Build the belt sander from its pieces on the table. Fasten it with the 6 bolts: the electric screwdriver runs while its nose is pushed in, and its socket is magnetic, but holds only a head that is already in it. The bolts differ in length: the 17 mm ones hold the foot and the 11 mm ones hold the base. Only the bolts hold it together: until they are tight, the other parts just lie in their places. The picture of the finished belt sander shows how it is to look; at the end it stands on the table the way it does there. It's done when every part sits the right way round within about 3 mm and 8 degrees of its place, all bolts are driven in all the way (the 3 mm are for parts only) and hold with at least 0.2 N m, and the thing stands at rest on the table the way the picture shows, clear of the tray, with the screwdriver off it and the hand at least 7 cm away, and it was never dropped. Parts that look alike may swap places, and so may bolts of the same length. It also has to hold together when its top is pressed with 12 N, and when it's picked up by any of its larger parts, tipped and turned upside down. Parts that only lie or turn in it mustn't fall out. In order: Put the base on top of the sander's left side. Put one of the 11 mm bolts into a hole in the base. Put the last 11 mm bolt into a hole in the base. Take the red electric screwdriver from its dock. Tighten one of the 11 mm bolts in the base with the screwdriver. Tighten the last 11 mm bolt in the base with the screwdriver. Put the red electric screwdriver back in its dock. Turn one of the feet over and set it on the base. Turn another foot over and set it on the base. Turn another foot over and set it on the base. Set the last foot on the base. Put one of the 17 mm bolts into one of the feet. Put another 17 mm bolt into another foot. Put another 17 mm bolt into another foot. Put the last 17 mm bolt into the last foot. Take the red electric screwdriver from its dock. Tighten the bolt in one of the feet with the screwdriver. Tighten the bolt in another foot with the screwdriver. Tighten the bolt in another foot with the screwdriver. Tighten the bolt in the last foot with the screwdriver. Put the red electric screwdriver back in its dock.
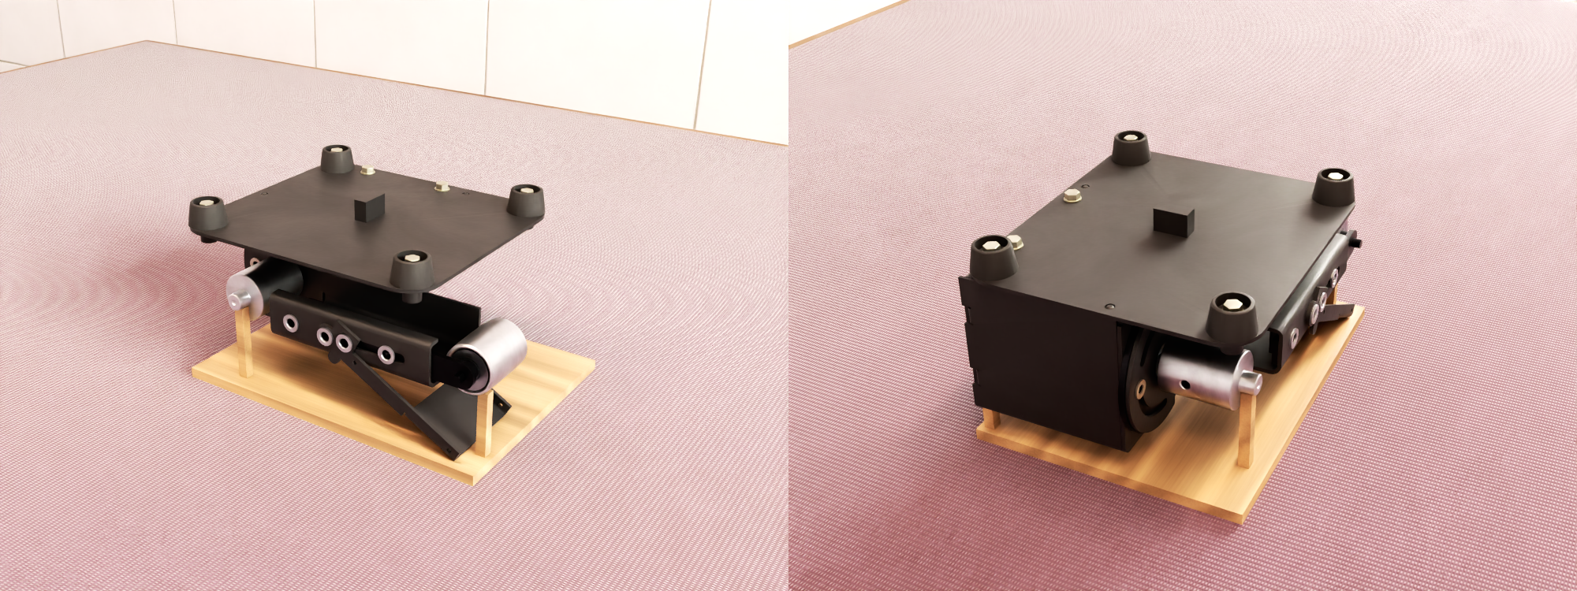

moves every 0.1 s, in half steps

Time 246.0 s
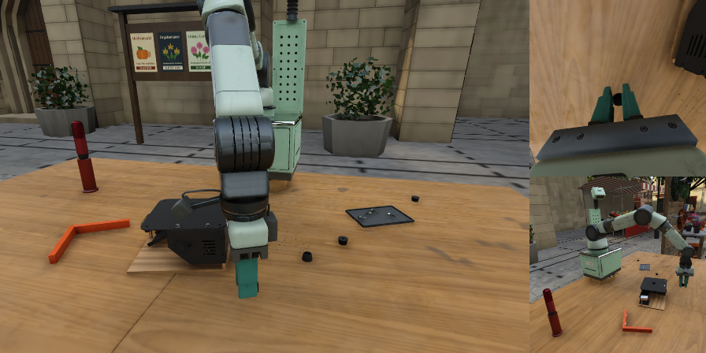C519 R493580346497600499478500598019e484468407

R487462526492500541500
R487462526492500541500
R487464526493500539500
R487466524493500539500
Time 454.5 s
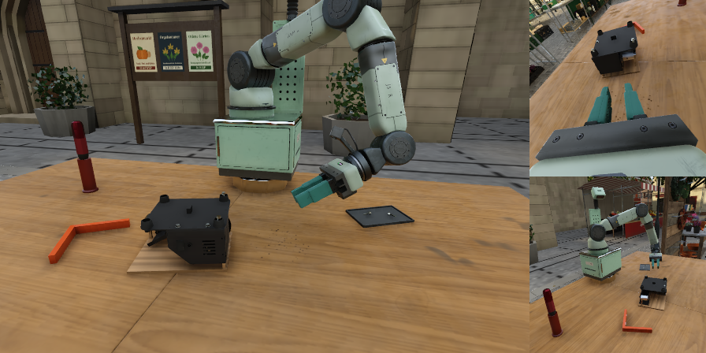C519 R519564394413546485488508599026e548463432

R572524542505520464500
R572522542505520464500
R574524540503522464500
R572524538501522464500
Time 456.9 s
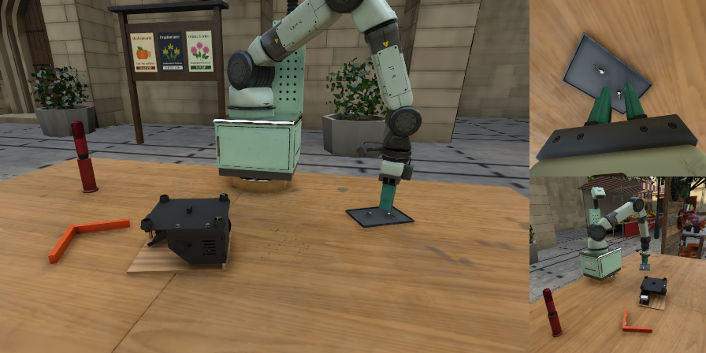C519 R583584429497600502553500585026e550452440

hold
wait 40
R500502500500500500486
R500506500500498500500
R500510498
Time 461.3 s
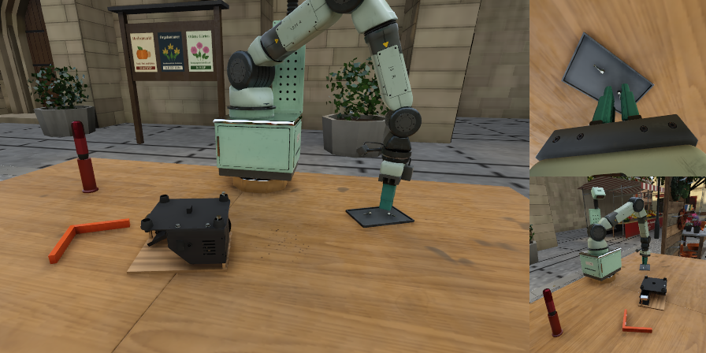C519 R583584429497600502552500585012e550453440

R500512500500498500500
R500514500500498500500
R500514502
R500512500500498500500
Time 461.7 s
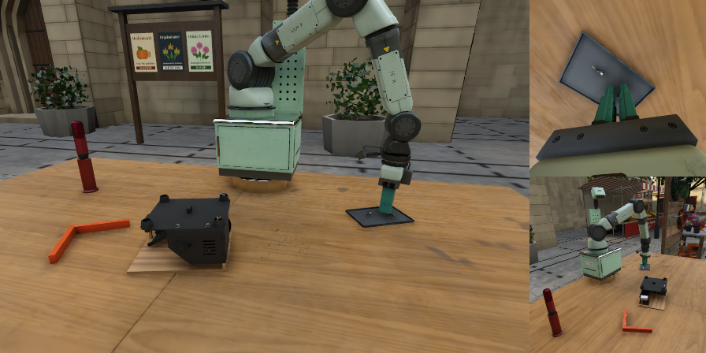C519 R583587429497600502551500586012e551455440

R500510500
R500510500
R500508500
R500504500
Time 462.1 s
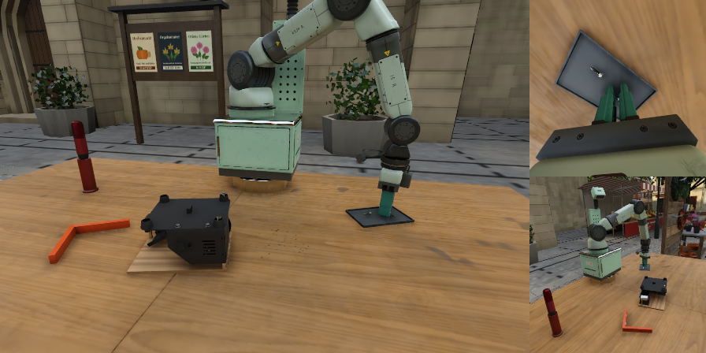C519 R583589429497600502550500586012e552457440

R500502500
R500502500
R500504500
hold
R500500500
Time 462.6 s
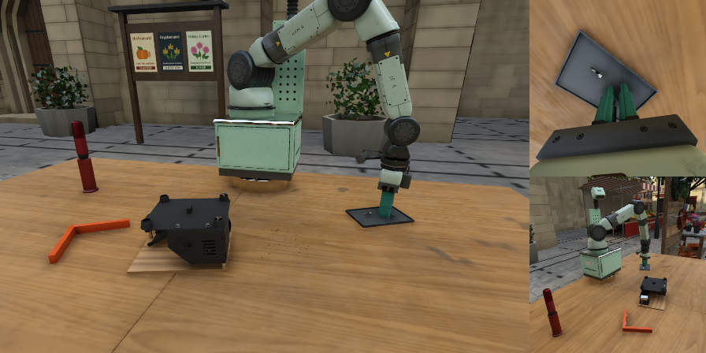C519 R583590429497600502550500586012e552457440

hold
hold
hold
hold
hold
hold
hold
R500500500500500500488
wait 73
R500498500
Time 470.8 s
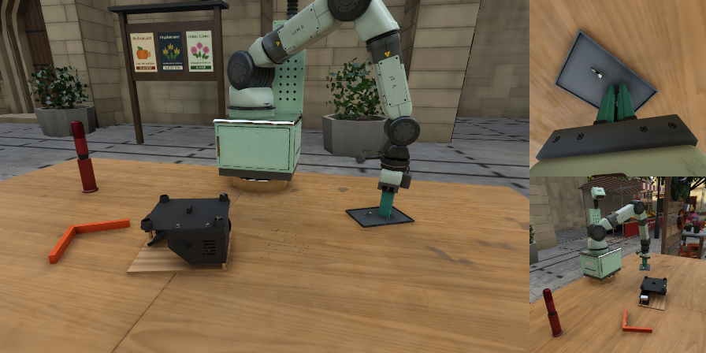C519 R583590429497600502550500586008e552457440

R500494500
R496486497502504500500
R487476492504514503500
R477472484505524507500
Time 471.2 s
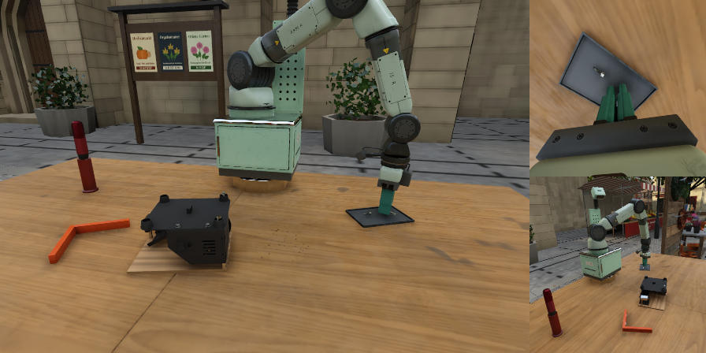C519 R583588429497600502552500585008e550455439

R469474480506530509500
R466476475508536510500
R464478475508538510500
R462480475509538508500
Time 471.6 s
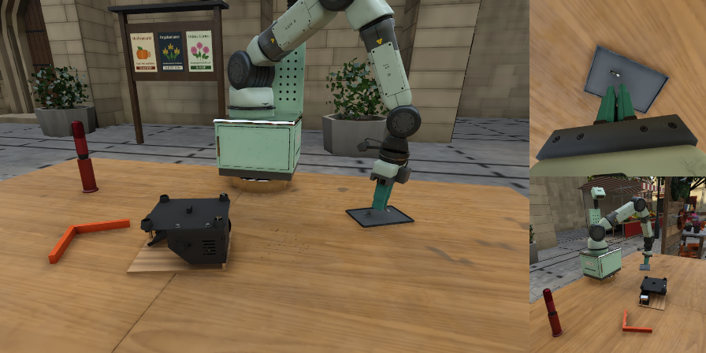C519 R575582424491599509572500569008e545452435

R462480475511538508500
R464478473511538508500
R464478475511538508500
R462478475511538506500
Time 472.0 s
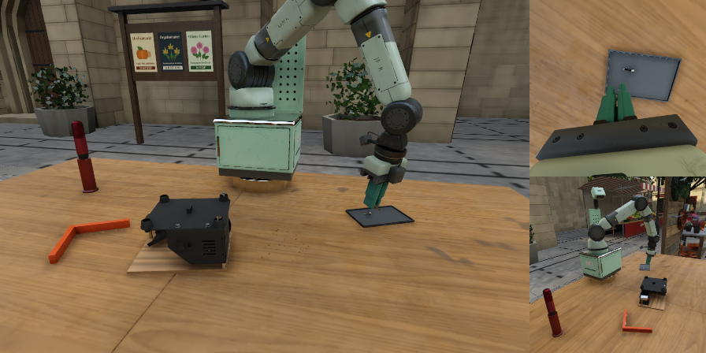C519 R568577418490598519588500547008e537451430

R464480475511536504500
R464482473511538504500
R464482473513538504500
R460482472514538503500
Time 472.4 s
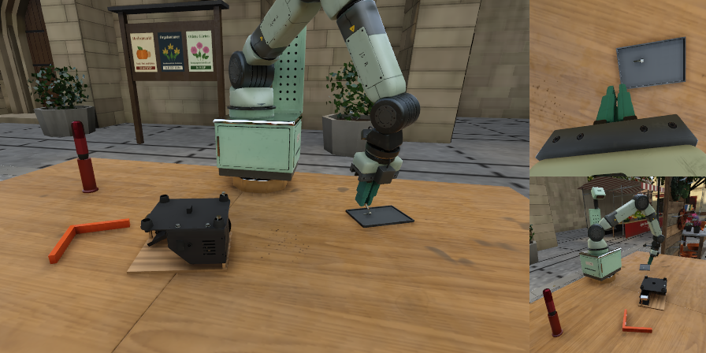C519 R560573413493595530598500521008e529450425

R458482474514538503500
R460484474512536500500
R458482472514538501500
R458482474514538499500
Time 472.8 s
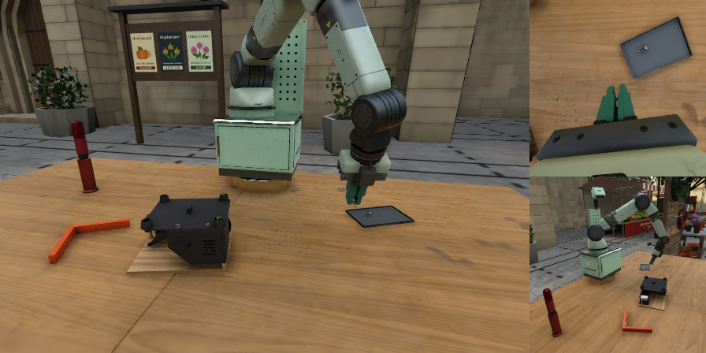C519 R552570407502592539600500495008e519450421

R456482476514536499500
R456482476514536499500
R456484476515536497500
R455484478513536494500
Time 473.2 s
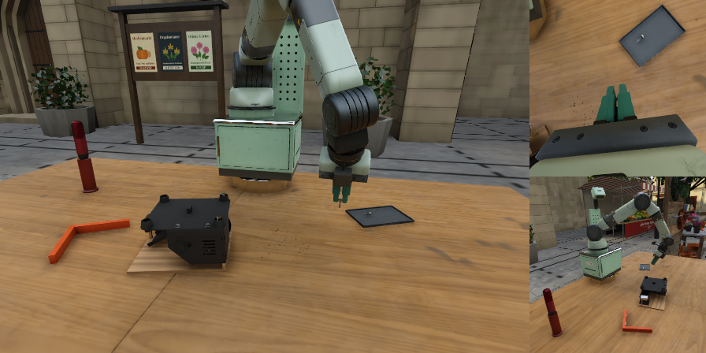C519 R544566403513588546596501472008e508450417

R453484479513538494500
R451484479514538492500
R449486478516536491500
R445486476514536490500
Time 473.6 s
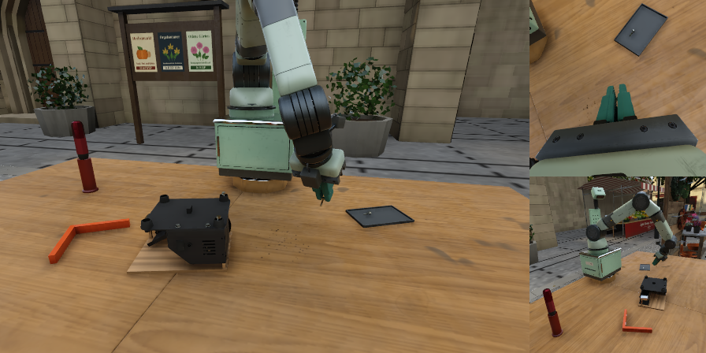C519 R533563398532581549583500445008e495450415

R445486478514534490500
R443486477514536488500
R443488479513536486500
R441488479511536486500
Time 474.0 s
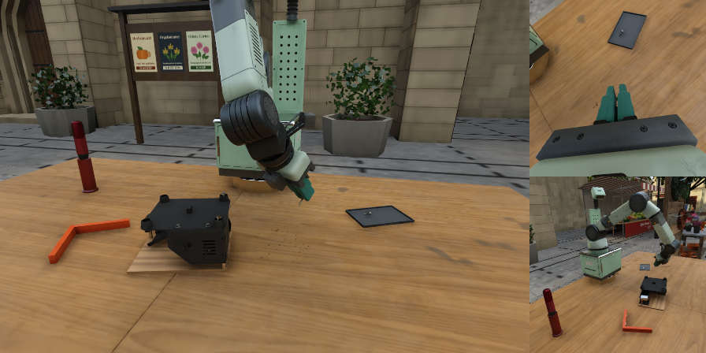C519 R522560393550573546567501426008e481452414

R439488479511534486500
R437488478511534484500
R435490480511534484500
R430490481510534481500
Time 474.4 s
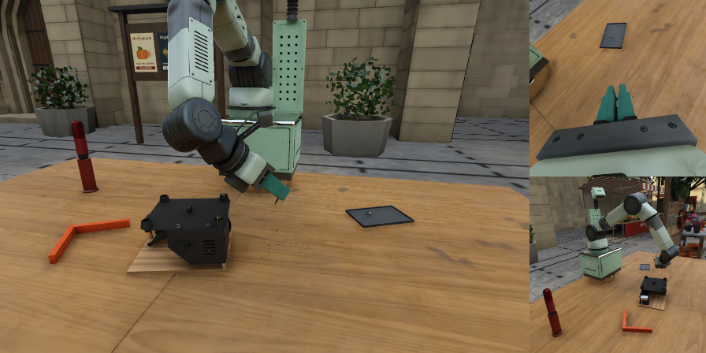C519 R509557389568563536547501412008e466455416

R428490483510534481500
R428492483508534481500
R424496482506534479500
R417496485504532476500
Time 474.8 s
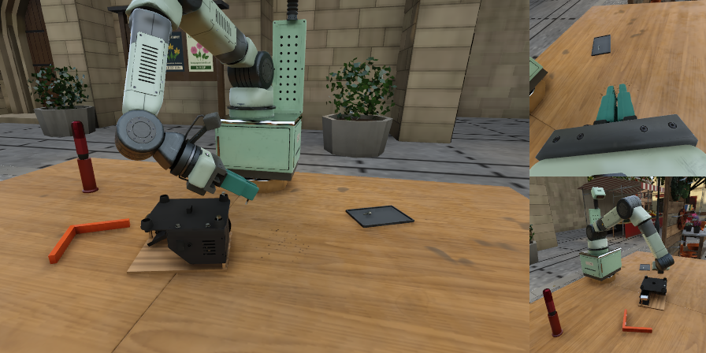C519 R495556385582553523527501404008e451460420

R413494486504532476500
R411494488502530476500
R406500489503530474500
R400502490501532474500
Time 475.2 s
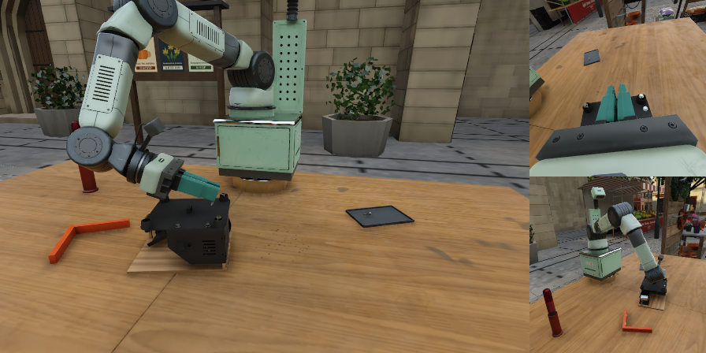C519 R475555382594535503502501400008e435468426

R402502490499532473500
R410500490496528475500
R418498491496526477500
R434498492497522483500
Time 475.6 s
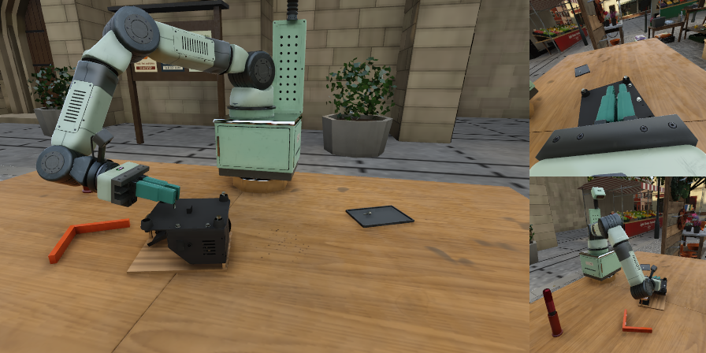C519 R456555380597518482482501402008e423480434

R454498494498514487500
R474500497499508494500
hold
R498500500
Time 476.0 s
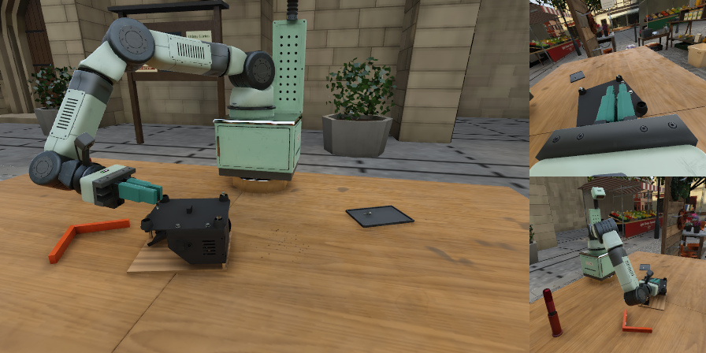C519 R449555379596513475475502403008e419483437

hold
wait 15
R500500498
R498500491
R496498479
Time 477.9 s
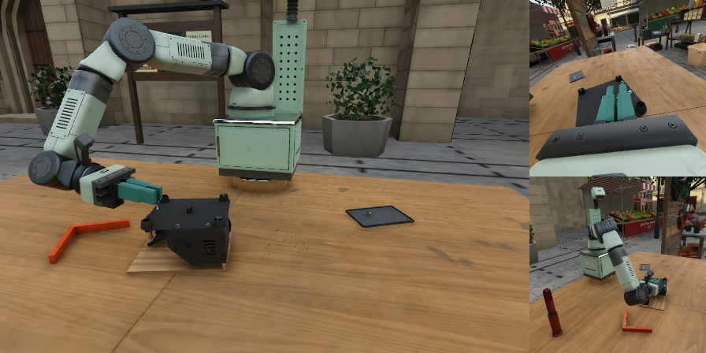C519 R449555378596513475475502403008e420484436

R492500464
R490502453
R491506462
R494508479
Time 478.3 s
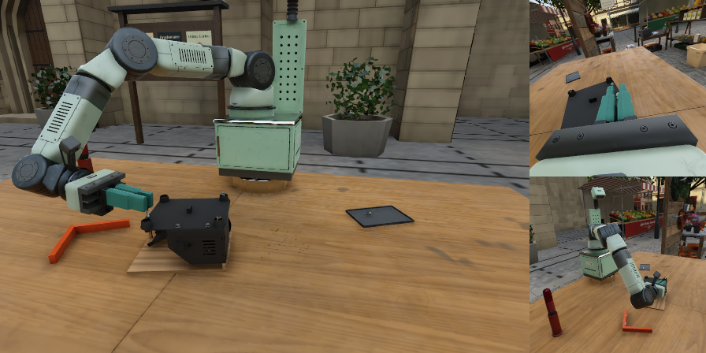C519 R447555371596513476475502403008e422489433

hold
R500502498
hold
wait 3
R500502500
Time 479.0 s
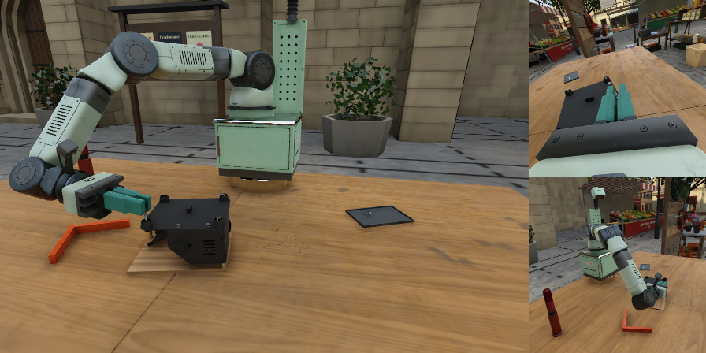C519 R447556370596513475475502403008e422491433

R502506500
R502508500
R500506500
R500506500
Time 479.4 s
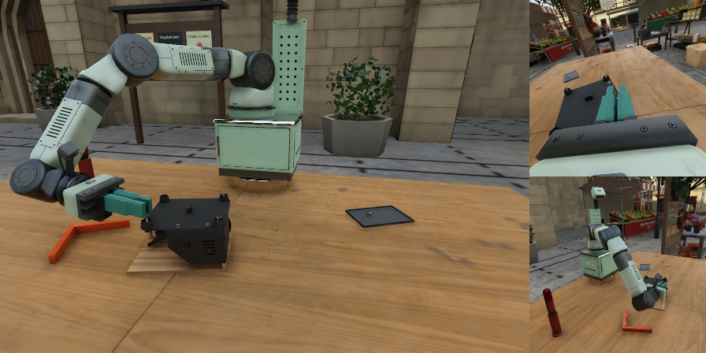C519 R447557370596513475475501403008e422492433

R500506500
R500506500
R500500500
hold
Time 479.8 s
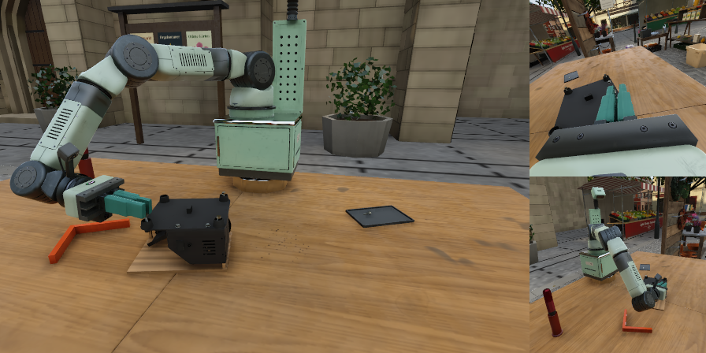C519 R447557370596513475475502403008e422493433

hold
hold
hold
hold
hold
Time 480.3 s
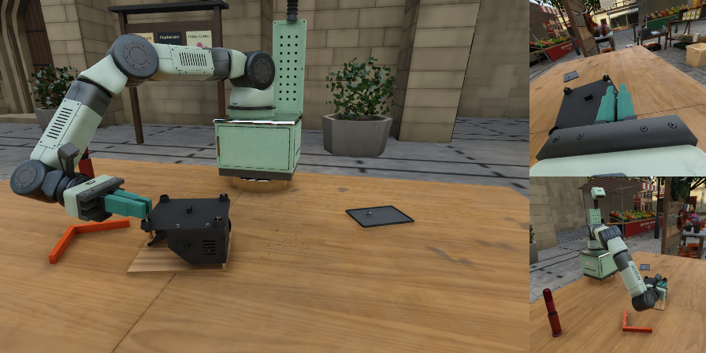C519 R447557370596513475475502403008e422492433

R502500500
hold
R502502502
hold
R500502502500500498500
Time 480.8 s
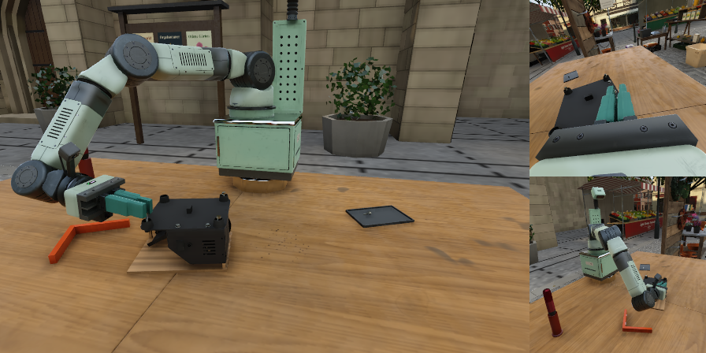C519 R448558370596513475475501403008e422492433

R498502502
R498502500
R498502498
hold
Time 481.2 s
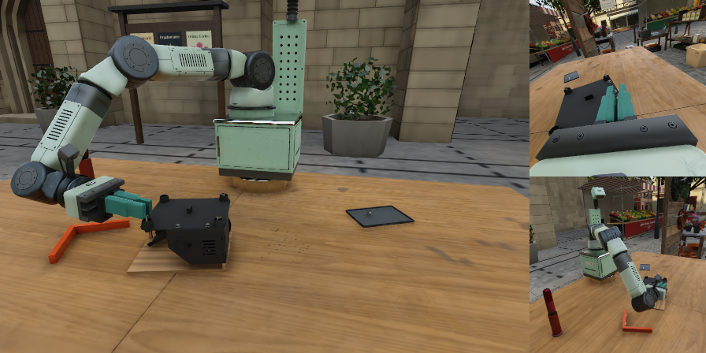C519 R447558370596512475475502403008e422493433

R501500496
R503502496
hold
R502502500
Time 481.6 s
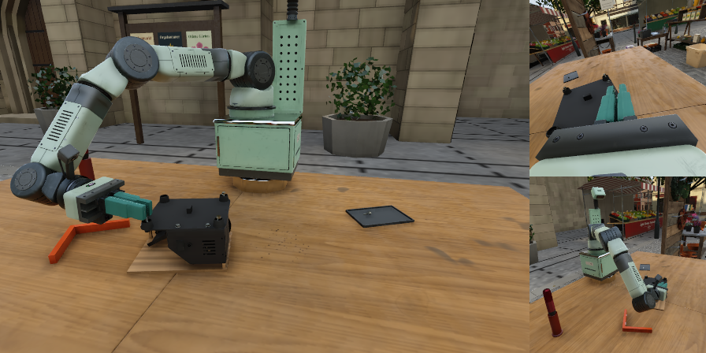C519 R448558369596512475475502403008e422493433

R502502502
R502502502
R500502502
R500502502
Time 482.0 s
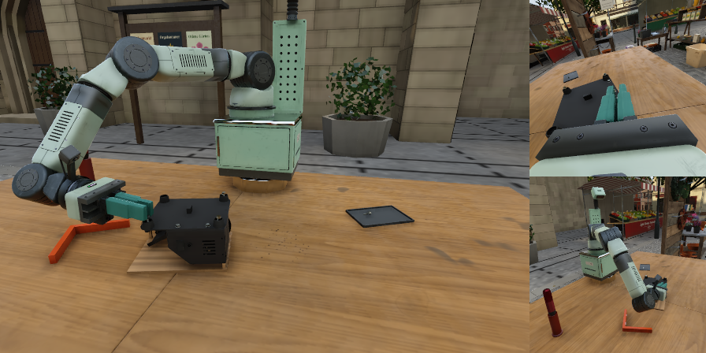C519 R448559370596512475475502403008e422493433

R498502502
R498502500
hold
hold
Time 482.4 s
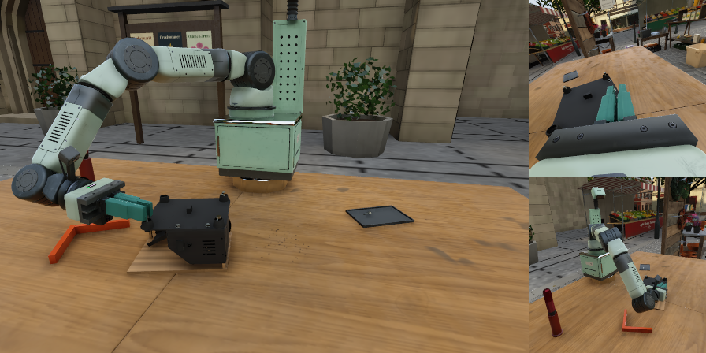C519 R448559370596512475475502403008e422494433

hold
hold
Re492502509
hold
R500502500
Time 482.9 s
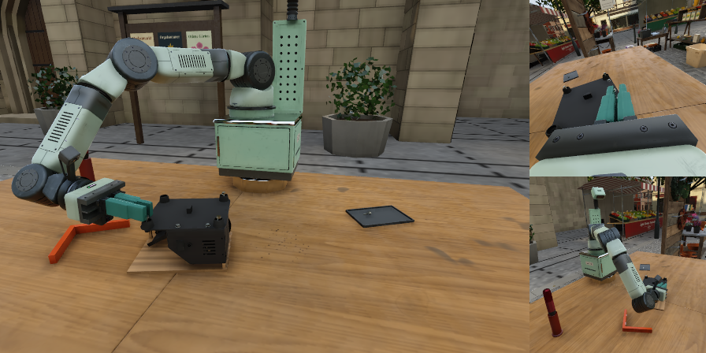C519 R448559370596512475475502403008e421494434

R500504500
R500504500
R500504500
R500504500
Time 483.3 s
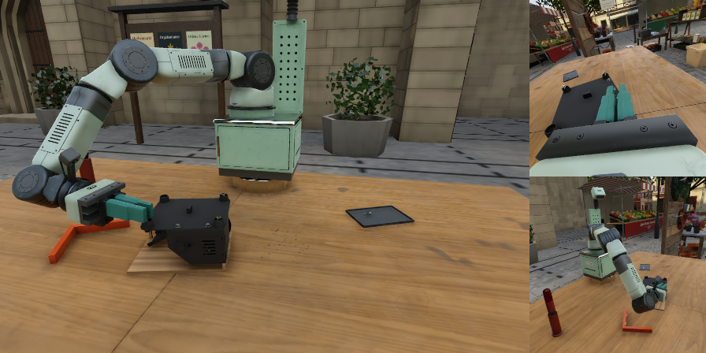C519 R448560370596512475475502403008e421495434

R500504500
R500504500
R500500500
hold
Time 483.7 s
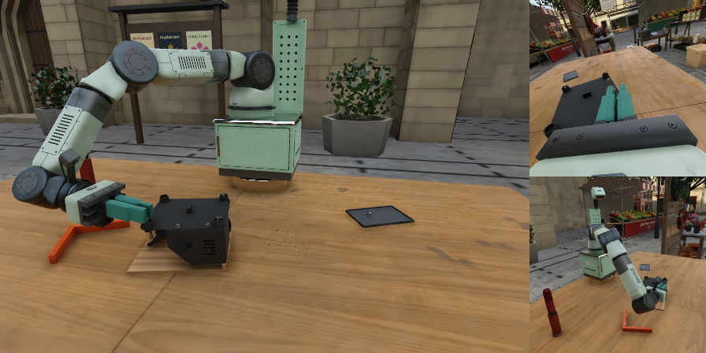C519 R448560370596512475475502403008e421496434

hold
hold
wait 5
R500498500
hold
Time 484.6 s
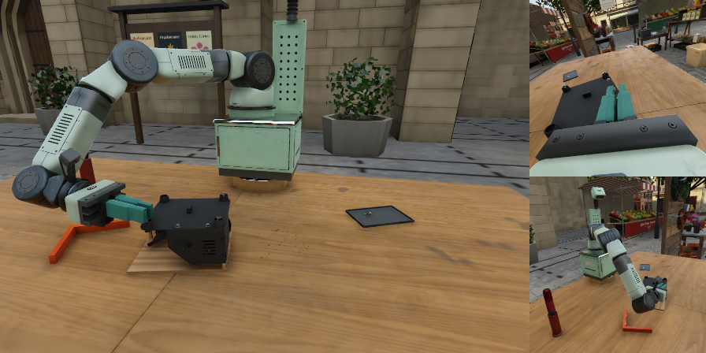C519 R448560370596512475475502403008e421495434

R500498500500500500514
R500500500500500500510
hold
hold
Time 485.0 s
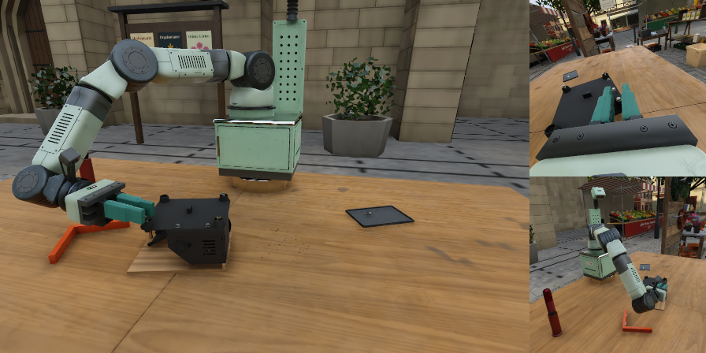C519 R448560370596512475475502403018e421495434

R500500500500500500514
R500490500
R498476502
R493466503
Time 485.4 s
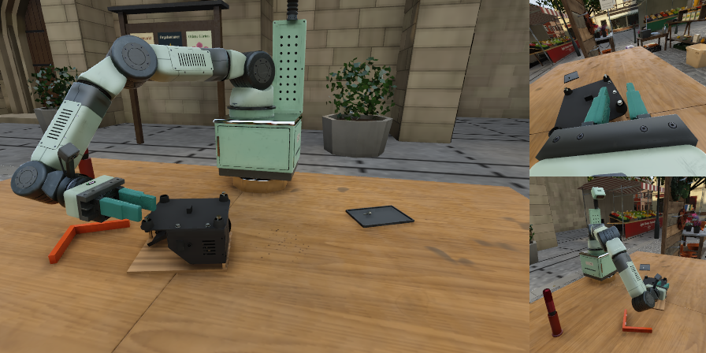C519 R448558370596512475475502403032e421493434

R487466504
R489476504
hold
hold
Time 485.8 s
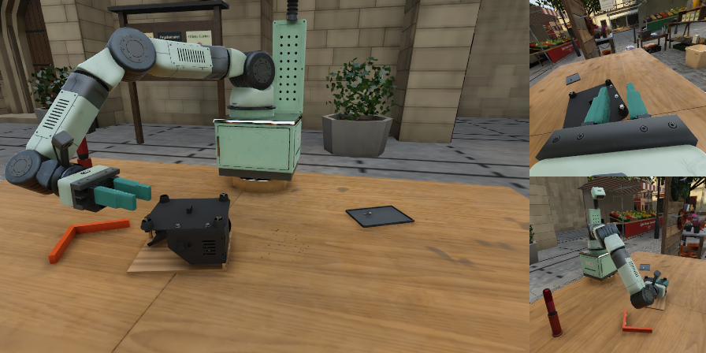C519 R446552370596512475475502403032e420489435

hold
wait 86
R500500500500500500494
R508500501500498502500
R522500504501496506500
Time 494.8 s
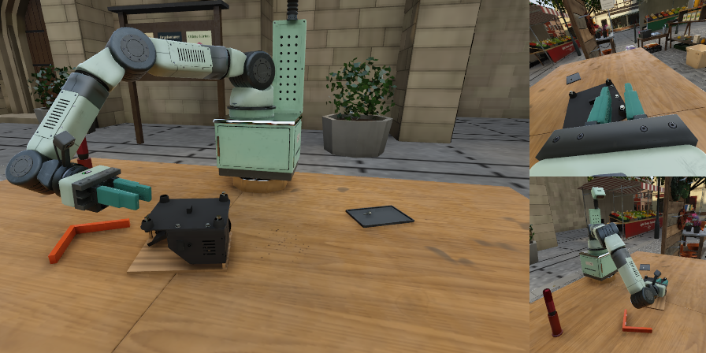C519 R447553371596513476476501403026e420489435

R545500508502492511500
R565500514503488517500
R586502518504482523500
R600502520506480525500
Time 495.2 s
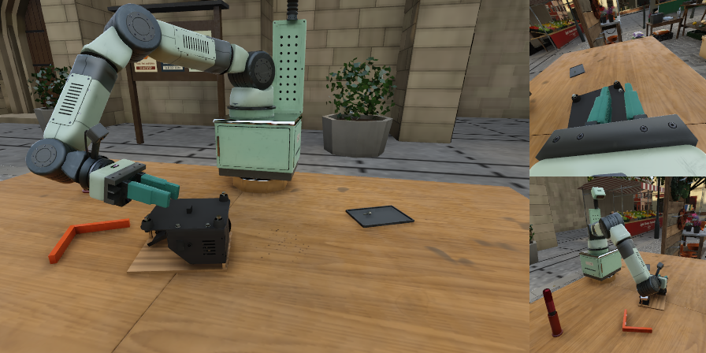C519 R462553374596526486485501401026e425478432

R606500523503478527500
R603498525501478527500
R604498523501478527500
R604502523501480529500
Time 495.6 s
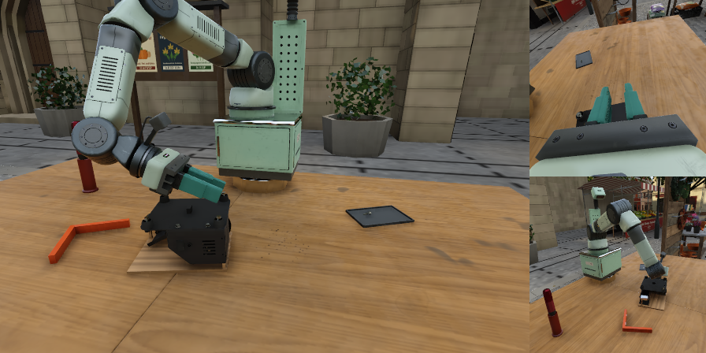C519 R480553378591541499498501400026e437463426

R604506523499482528500
R605510525499482528500
R602512529499484528500
R600514531497484530500
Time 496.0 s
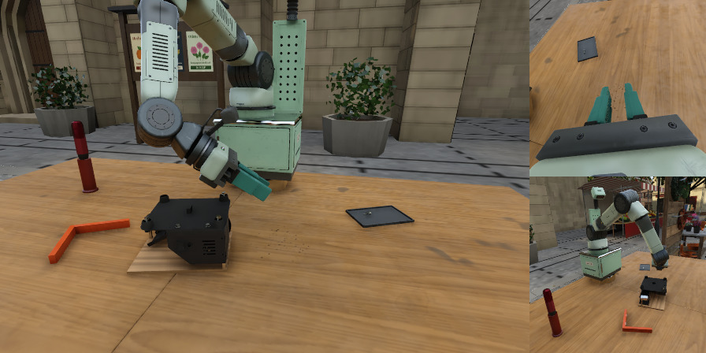C519 R504555384579561510511501401026e453452423

R595516534497486530500
R595518538495486530500
R594522542495488530500
R595524546495490530500
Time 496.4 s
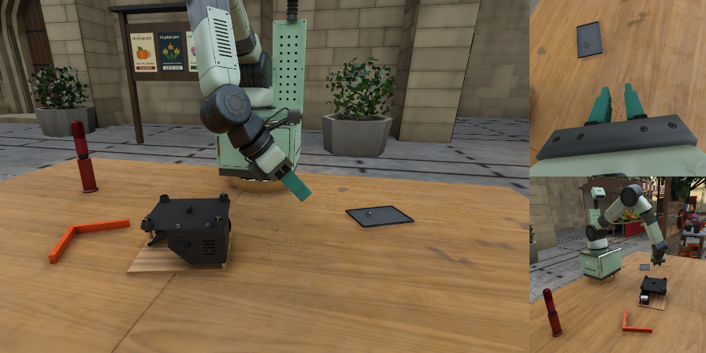C519 R524559392563576514521501402026e471444421

R591524547495492530500
R587524546493494529500
R585528546493494529500
R579532547493496527500
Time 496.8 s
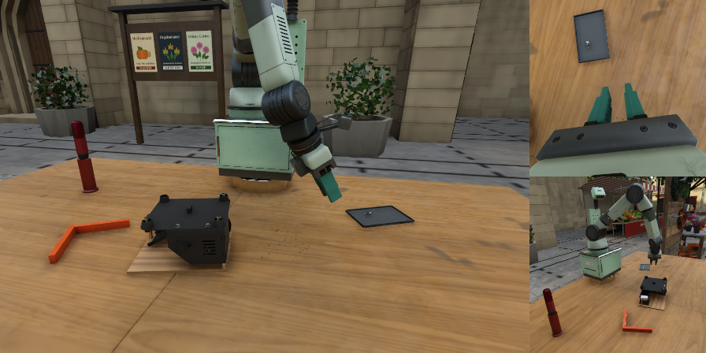C519 R539564401548587513524501403026e490439422

R580534551493498527500
R578536553491502529500
R579540557491504529500
R577542559493504527500
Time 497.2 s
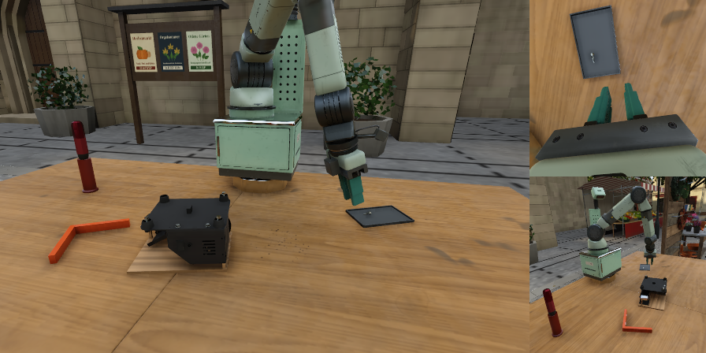C519 R557573413528596507524500403026e516439427

R572544560493504527500
R572544560493504527500
R565540557493504525500
R558536551496504522500
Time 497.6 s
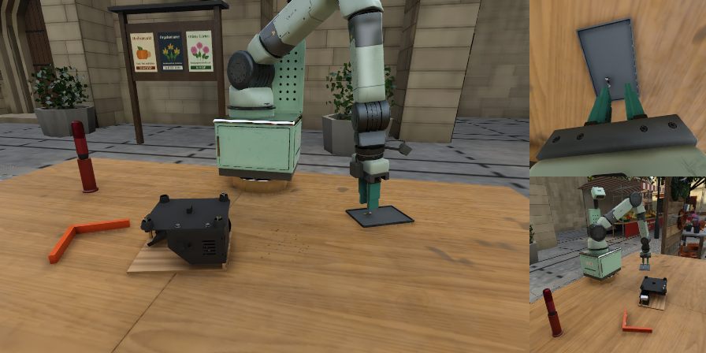C519 R570580424512599503521500402026e547445444

R540526536495504515500
R526516523496502511500
R512506510
R505502505
